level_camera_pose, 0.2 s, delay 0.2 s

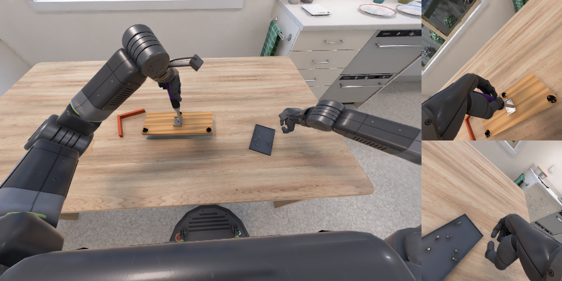R 317 499 380, -1 100 0, 5 0 100, 1, tips 18 35 107, 18 59 107, 6 43 74, -10 40 66, -22 39 59. L -128 354 407, -5 100 -5, 2 -5 -100, 6, tips 31 -40 120, 24 -59 124, 6 -63 124, -11 -42 56, -22 -41 51. Base. Head -3 53. Camera 556, 0 85 53, 100 0 0
R579625345499600500505500600001t500500500i500500500m500500500r500500500l500500500 L468588352495600495502495400006t500500500i500500500m500500500r500500500l500500500 B500500500 E500500

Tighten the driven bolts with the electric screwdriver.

Ri500500501 L467589351493599493502493400000t487487495i499509497m500512495r501500500l501500500
